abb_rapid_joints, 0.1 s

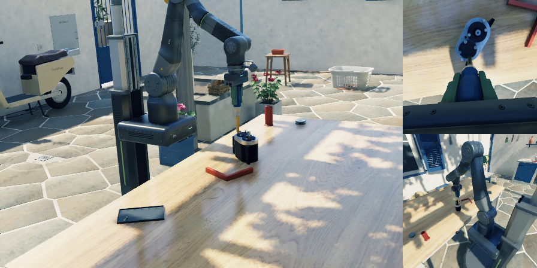R joints 1 27 93 0 60 5, 499 -69 998, 0 0 -100, -10 -100 0, 30. Torso joints 455. Base. Camera 1391 -1759 1441, -51 81 -29, 85 52 -5
MoveAbsJ [0.6,26.6,92.7,0.3,60.5,5.0], vmax, fine, tool0;
g_MoveTo 30.1;
Set_torso [454.8];
Set_base [0.0,0.0,0.0];

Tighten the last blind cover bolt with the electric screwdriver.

MoveAbsJ [-0.2,26.2,90.6,0.2,63.1,5.8], vmax, fine, tool0;
g_MoveTo 20.1;
Set_base [0.0,0.1,0.0];
